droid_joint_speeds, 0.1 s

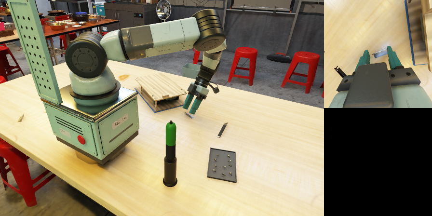R joints 53 78 48 87 130 -74 47, 386 -195 40, -47 19 -86, 55 83 -11, 52. Camera -430 -567 579, 72 46 -51, 54 -84 -1

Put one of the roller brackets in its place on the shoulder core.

[-0.02, -0.18, -0.13, 0.26, -0.03, 0.39, 0.76, 0.44]
